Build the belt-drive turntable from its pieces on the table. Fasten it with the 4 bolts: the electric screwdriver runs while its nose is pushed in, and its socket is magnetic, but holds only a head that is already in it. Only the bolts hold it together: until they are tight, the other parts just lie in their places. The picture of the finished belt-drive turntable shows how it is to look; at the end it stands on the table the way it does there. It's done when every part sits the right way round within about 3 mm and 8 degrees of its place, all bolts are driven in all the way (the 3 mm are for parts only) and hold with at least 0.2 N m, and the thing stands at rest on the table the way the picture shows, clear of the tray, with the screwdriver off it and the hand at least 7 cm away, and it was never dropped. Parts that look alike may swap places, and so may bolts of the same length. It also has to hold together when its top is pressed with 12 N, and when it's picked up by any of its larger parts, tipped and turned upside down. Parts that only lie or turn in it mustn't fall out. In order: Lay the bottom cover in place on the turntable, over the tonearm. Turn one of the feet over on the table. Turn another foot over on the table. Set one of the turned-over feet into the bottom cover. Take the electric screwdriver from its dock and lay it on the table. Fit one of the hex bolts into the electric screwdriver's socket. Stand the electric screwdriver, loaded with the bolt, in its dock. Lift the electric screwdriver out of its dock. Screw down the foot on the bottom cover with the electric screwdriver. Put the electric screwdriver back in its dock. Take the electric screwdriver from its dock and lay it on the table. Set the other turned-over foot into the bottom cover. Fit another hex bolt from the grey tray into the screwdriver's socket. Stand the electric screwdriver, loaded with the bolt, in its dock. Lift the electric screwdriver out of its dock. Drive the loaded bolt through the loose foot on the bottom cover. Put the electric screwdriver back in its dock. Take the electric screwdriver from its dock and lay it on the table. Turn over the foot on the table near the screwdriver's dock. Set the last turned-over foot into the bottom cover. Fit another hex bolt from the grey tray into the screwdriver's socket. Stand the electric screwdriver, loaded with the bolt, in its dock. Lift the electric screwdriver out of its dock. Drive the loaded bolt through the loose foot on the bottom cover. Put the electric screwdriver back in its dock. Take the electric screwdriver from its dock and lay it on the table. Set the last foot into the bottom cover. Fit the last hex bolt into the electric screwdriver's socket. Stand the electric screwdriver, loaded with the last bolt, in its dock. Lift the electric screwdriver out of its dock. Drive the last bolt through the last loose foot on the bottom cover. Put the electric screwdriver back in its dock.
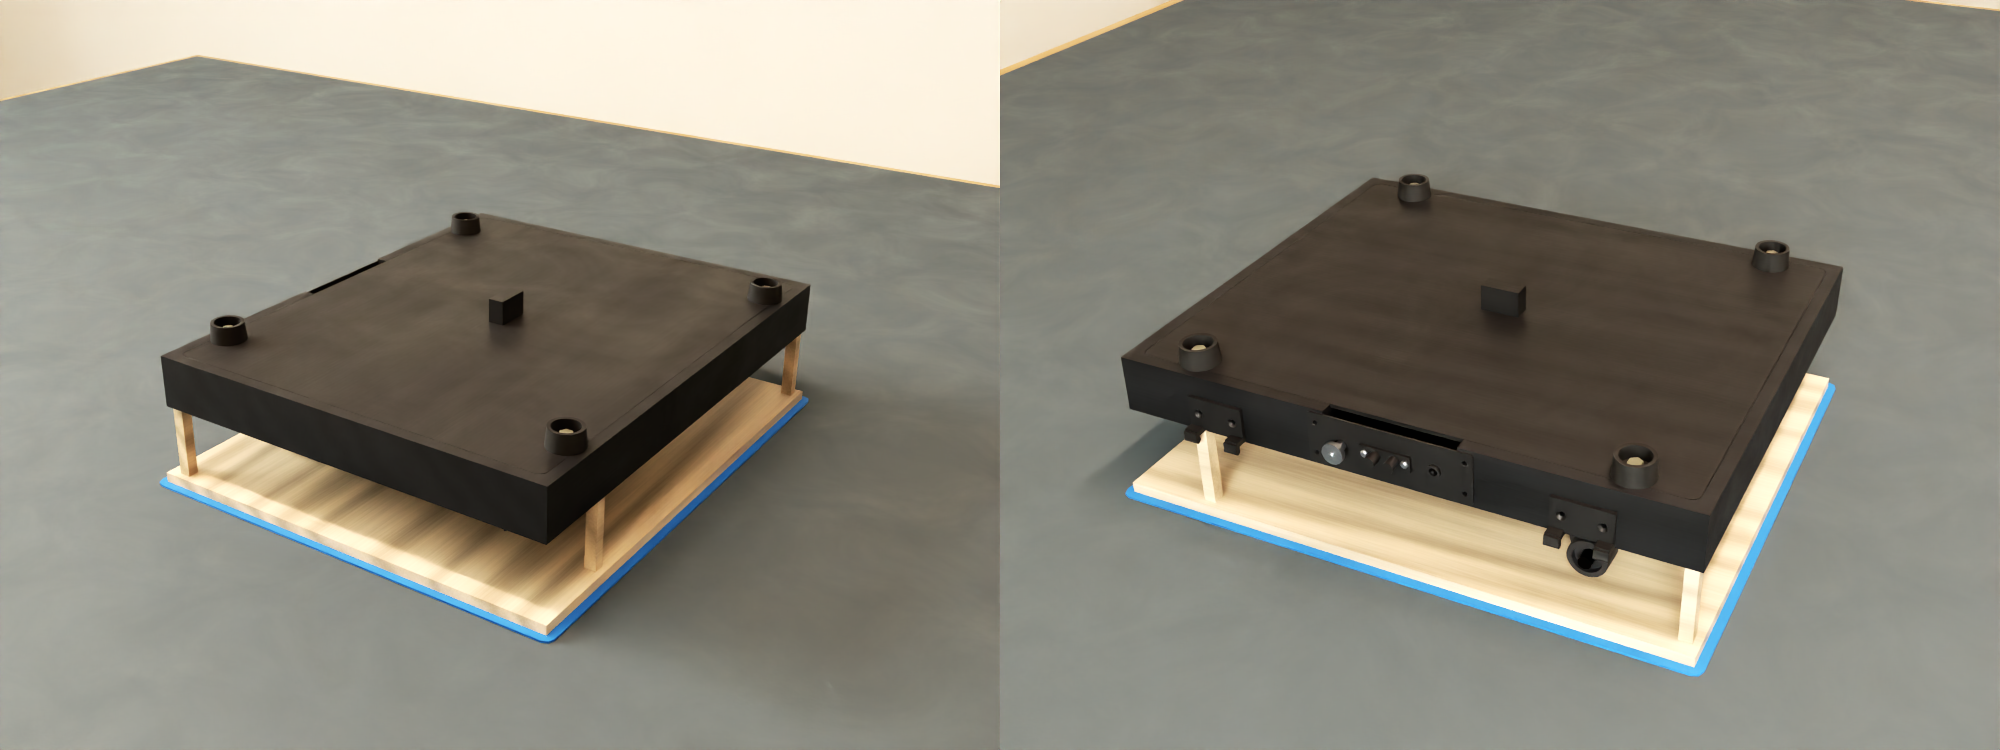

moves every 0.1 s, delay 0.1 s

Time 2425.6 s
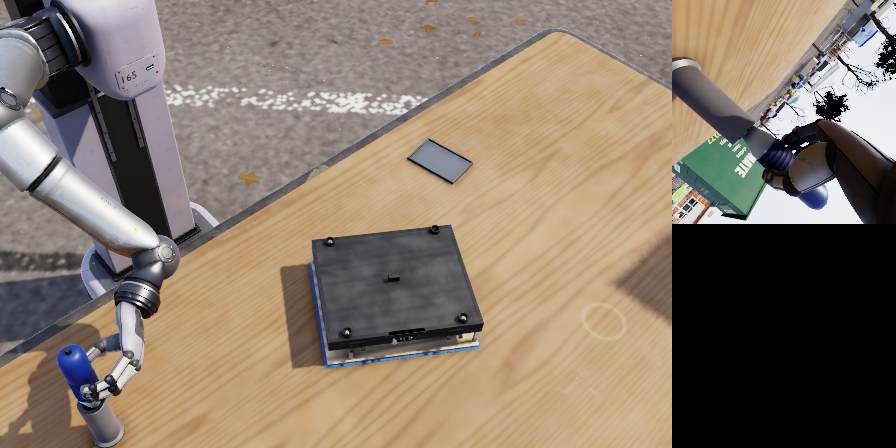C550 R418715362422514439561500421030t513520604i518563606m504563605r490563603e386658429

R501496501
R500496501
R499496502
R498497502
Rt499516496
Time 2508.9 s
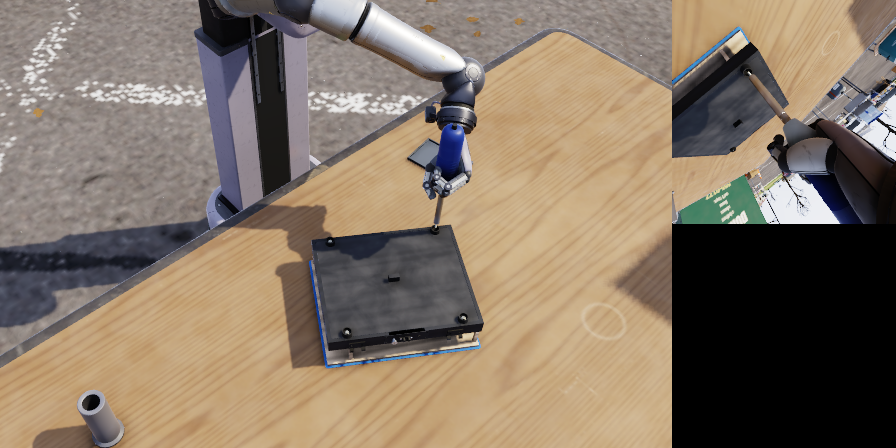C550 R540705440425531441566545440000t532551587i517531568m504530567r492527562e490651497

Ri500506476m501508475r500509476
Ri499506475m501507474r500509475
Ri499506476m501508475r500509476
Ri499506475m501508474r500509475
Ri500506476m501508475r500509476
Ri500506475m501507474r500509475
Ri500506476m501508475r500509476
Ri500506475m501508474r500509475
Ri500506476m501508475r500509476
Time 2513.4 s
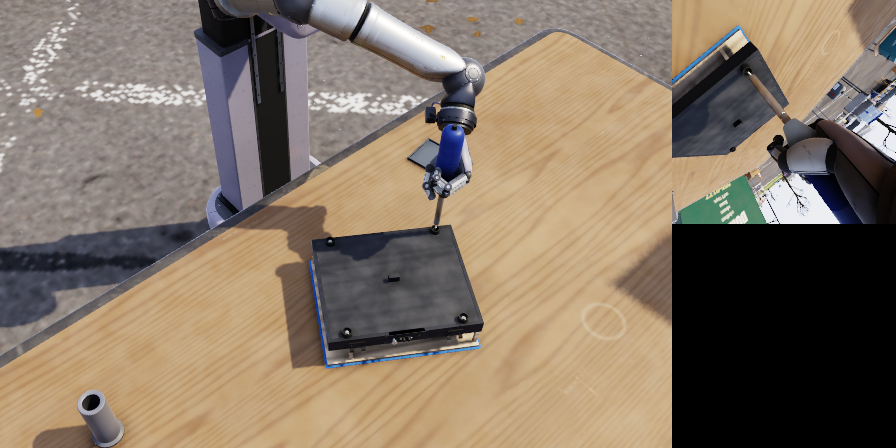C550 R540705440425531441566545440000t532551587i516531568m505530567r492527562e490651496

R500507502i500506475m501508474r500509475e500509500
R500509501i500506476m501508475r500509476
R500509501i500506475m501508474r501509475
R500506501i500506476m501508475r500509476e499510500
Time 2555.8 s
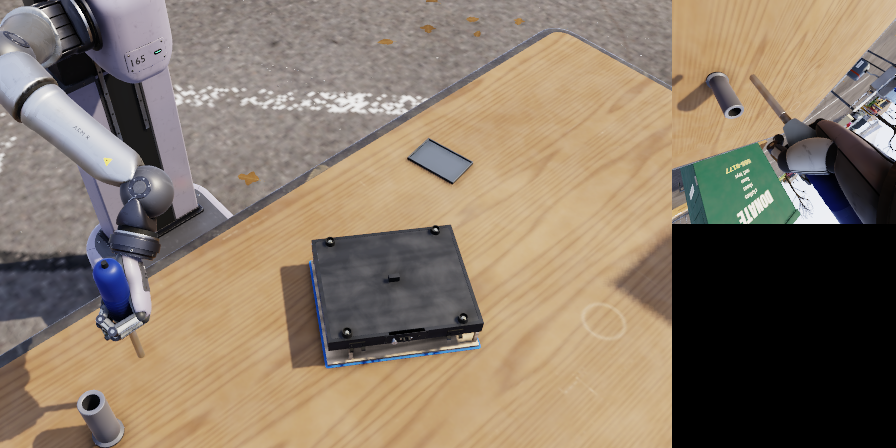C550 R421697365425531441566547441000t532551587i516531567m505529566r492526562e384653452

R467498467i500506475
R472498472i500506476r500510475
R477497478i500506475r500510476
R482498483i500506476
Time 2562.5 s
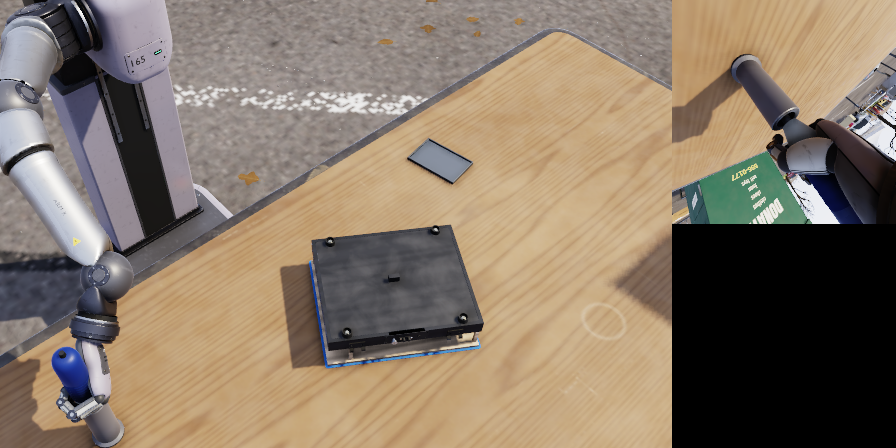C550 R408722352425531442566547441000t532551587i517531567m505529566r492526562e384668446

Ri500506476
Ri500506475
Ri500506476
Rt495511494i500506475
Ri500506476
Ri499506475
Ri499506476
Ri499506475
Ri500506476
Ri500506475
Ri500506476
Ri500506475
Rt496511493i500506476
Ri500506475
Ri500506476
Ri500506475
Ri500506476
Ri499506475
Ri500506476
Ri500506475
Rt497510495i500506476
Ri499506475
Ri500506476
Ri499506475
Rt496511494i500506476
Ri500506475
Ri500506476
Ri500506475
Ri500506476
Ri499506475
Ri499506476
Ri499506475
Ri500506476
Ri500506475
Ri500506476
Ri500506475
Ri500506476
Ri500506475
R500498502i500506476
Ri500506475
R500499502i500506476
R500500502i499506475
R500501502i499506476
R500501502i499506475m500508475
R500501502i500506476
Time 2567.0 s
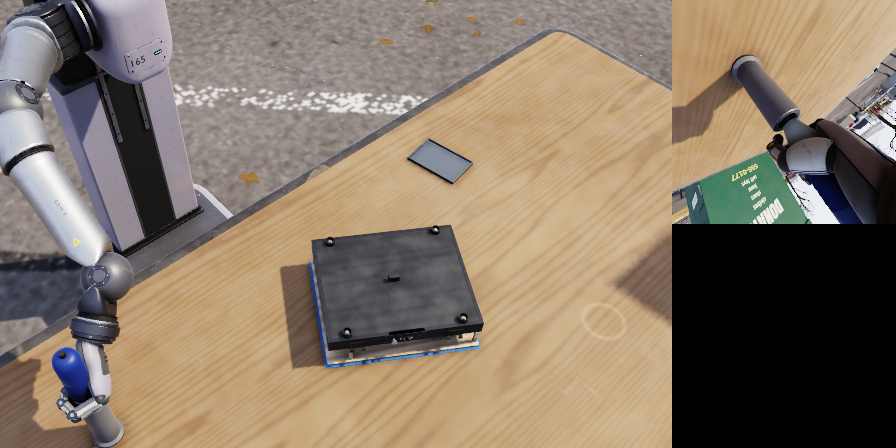C550 R408723352425531441566547441000t533551588i516531567m505529566r492526562e384669446

R500501502i500506475
R500501502i500506476
R500501502i500506475m501508475
Ri500506476
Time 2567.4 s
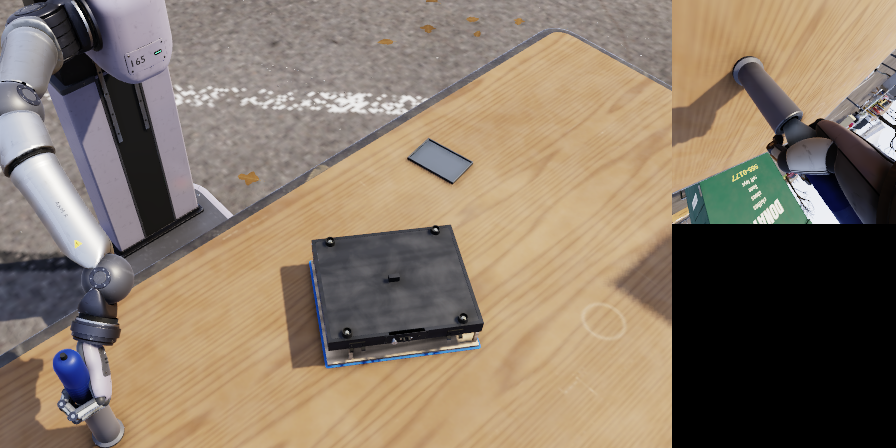C550 R408724352425531442566547441000t533551588i517531567m504529566r492526562e384669446

R500500502i500506475
R500500501i500506476
R501501501i500506475m502508475
R501501501i500506476
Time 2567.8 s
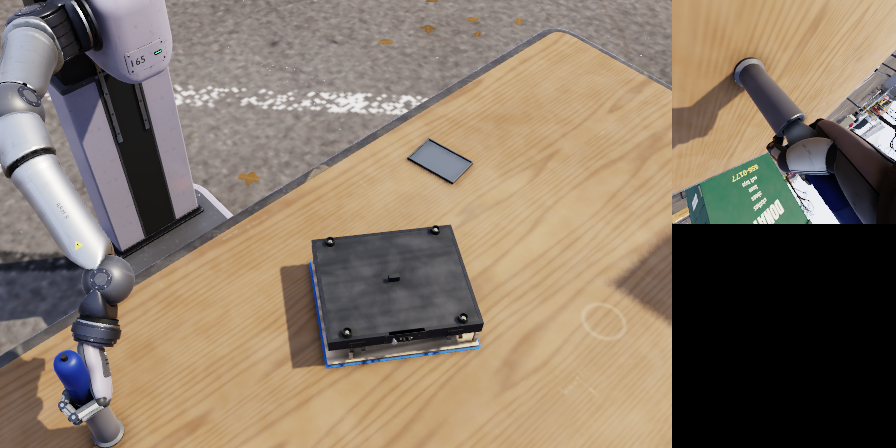C550 R408725352425531442566547441000t533551588i517531567m504529566r492526562e384670446

R500498502500500500500i500506475
Ri500506476
Rt495511494i499506475
Ri499506476
Ri499506475
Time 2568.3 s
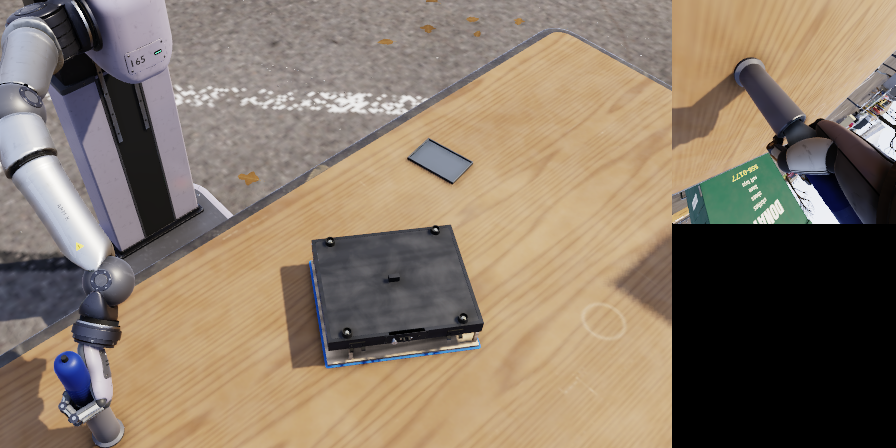C550 R408725352425531442566547441000t532551588i517531567m505529566r492526562e385670446

Ri500506476
Ri500506475
Rt496511494i500506476
Ri499506475
Ri499506476
Ri499506475
Ri500506476
Ri500506475
Ri500506476m501508475
Ri499506475
Ri499506476
Ri499506475
Ri500506476
Rt497511493i500506475
Ri500506476
Ri500506475
Rt496511494i500506476
Ri499506475
Ri499506476
Ri499506475
Ri500506476
Ri500506475
Ri500506476
Ri499506475
Ri499506476
Ri499506475
Ri500506476
Ri500506475
Ri500506476
Ri500506475
Ri500506476
Ri499506475
Ri499506476
Ri499506475
Ri500506476
Ri500506475
Ri500506476
Ri499506475
Rt495511494i499506476
Ri499506475
Ri500506476
Ri500506475
Ri500506476
Rt496511494i500506475
Ri500506476
Ri499506475
Ri499506476
Ri499506475
Ri500506476
Ri500506475
Ri500506476
Ri500506475
Ri500506476
Ri499506475
Ri499506476
Ri499506475
Rt497511494i500506476
Ri500506475
Ri500506476
Rt498502499i501503491m500502492r500503491
Rt498496505i500501503m500503496r500502493
Rt492478516i501510526m500508516r499502505
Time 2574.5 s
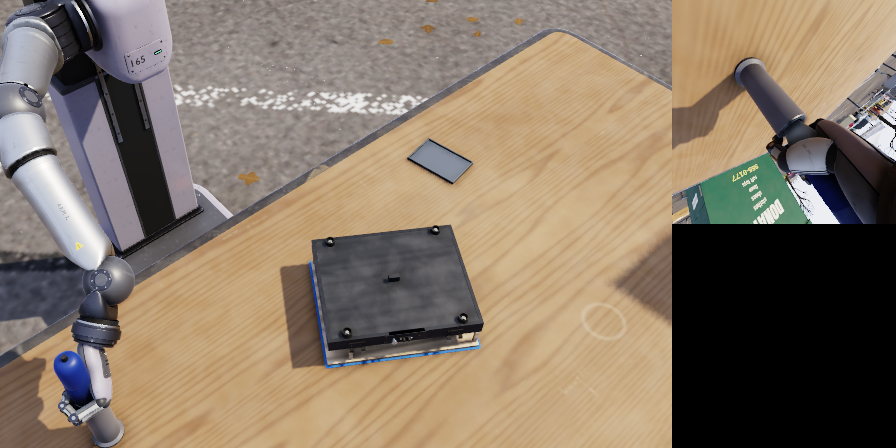C550 R408725352425531441566547441000t533549588i517532568m504530568r492527563e384670446

Rt486457517i501535537m500527532r498518530
Rt485454510i503553529m499551535r497544538
Rt491466502i502542511r498553530
Rt491477496i499524498m499532505r499545509
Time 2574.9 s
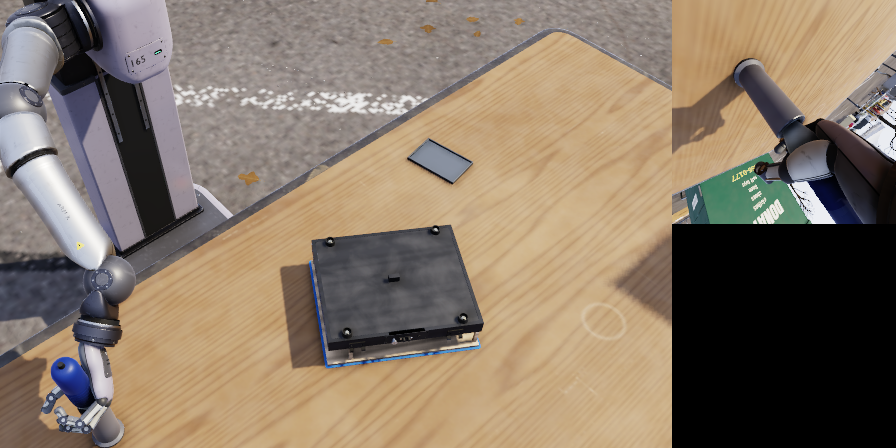C550 R409725352425531441566547441053t520505607i519574607m504566605r490555600e385670446

Rt493485495i498509497m500515499
Rt492489496m500508499r500511498
Rt496493497
hold
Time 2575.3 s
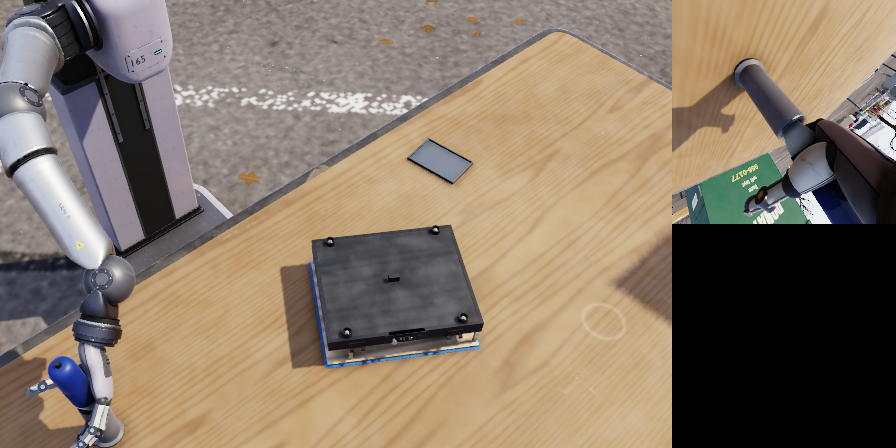C550 R408725352425531441566547441080t512486602i518586605m503589605r489589603e385670446

Rt500502501
Rt500504502
R502499503499500500500t501505502
R507498506t501504501
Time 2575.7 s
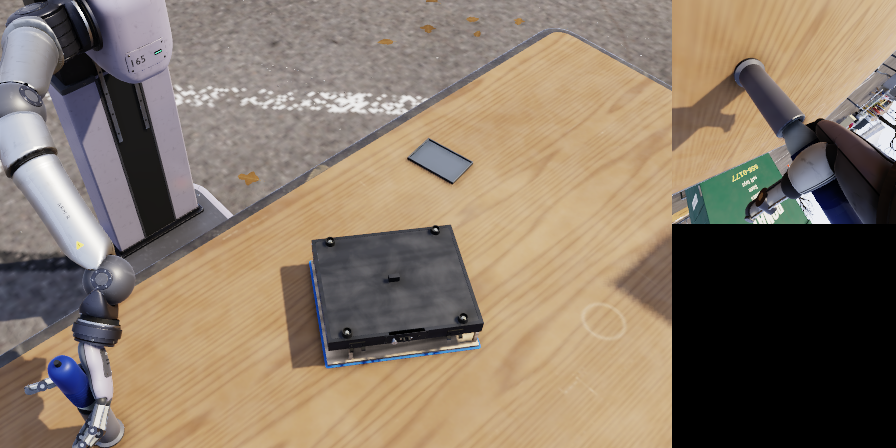C550 R408725352425531441566547441080t511487602i518586605m503589605r489590602e385670446

R515497512t501503501
R524496519
R534495526t501500500
R541492533
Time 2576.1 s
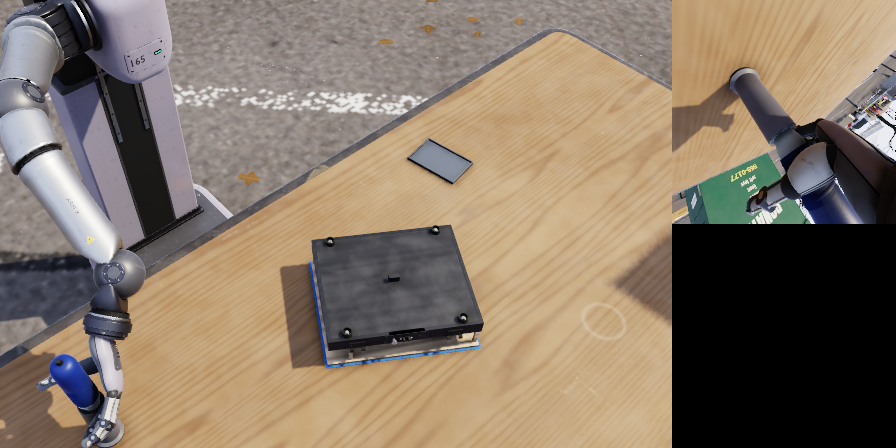C550 R414724357425531441566546440080t512490603i518586605m503589605r489590602e387668447

R545484537e516484508
R544473537
R538465533
R531462527
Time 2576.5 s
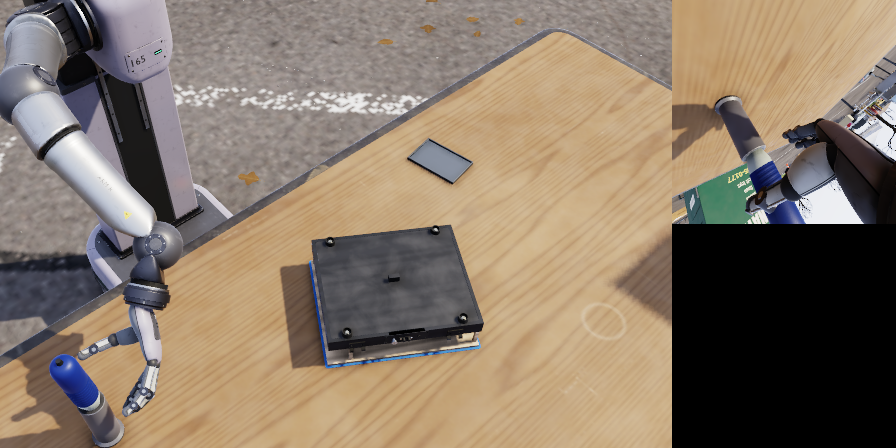C550 R427718367425531441566546440080t513490603i518586605m503589605r489590602e392662450

R523465521
R515471515
R509479510
hold
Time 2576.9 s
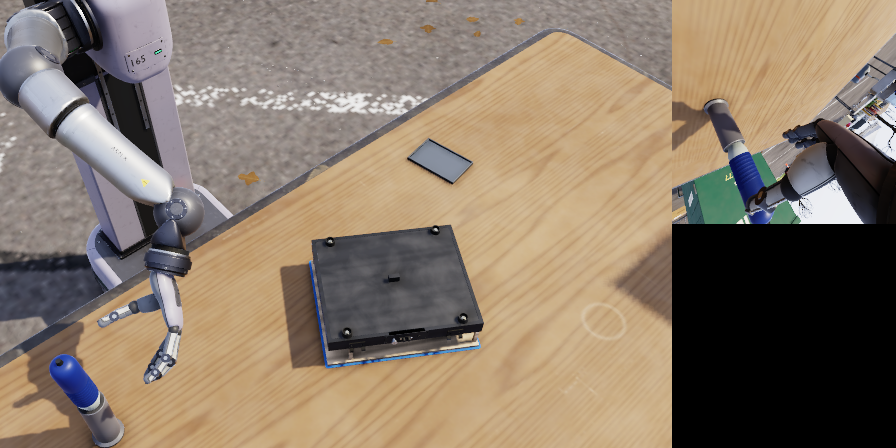C550 R433709372425531441566546440080t513490603i518586605m503589605r489590602e393657452

hold
hold
hold
hold
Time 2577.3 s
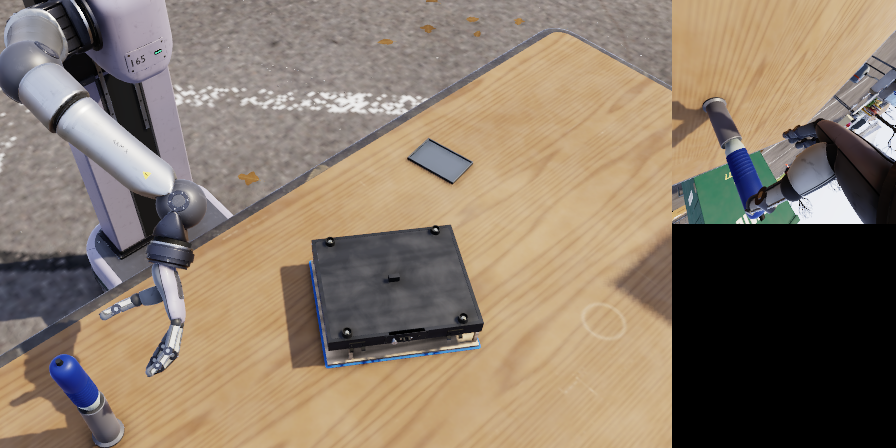C550 R433708373425531441566546440080t513490603i518586605m503589605r489590602e394656453

hold
hold
hold
hold
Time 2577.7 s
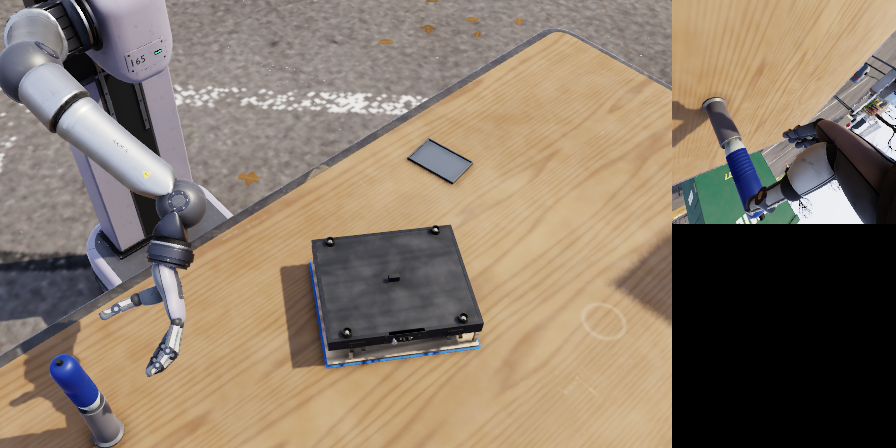C550 R433708373425531441566546440080t513490603i518586605m503589605r489590602e394656453

hold
hold
hold
hold
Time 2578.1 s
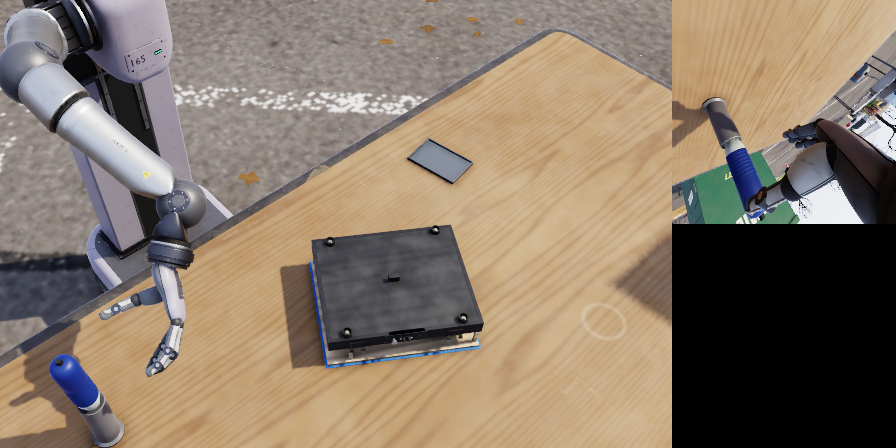C550 R433708373425531441566546440080t513490603i518586605m503589605r489590602e394656453

done
